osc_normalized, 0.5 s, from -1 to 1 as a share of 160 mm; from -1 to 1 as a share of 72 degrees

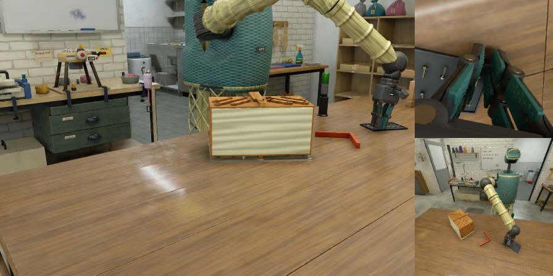R 794 81 32, -5 -14 -99, -42 -89 15, 12. Base. Camera 1552 -1230 387, -79 54 -29, 56 83 -1

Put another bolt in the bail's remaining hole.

[-0.023, 0.015, -0.054, 0.000, 0.000, 0.000, 0.80, 0.000, 0.000, 0.000]
